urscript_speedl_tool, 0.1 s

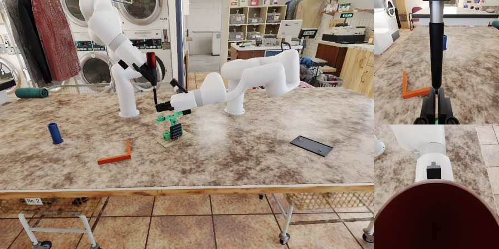R -157 197 852, 66 75 -3, -4 0 -100, 29. L -120 340 852, -97 23 -1, -1 0 100, 3. Camera 525, -1 45 89, 100 3 0

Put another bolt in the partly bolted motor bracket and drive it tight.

speedl(in_tool([0.000, 0.000, 0.000, 0.00, 0.00, 0.00]), a=5) # right
rq_move(255) # right
speedl(in_tool([0.000, 0.000, 0.000, 0.00, 0.00, 0.00]), a=5) # left
rq_move(255) # left
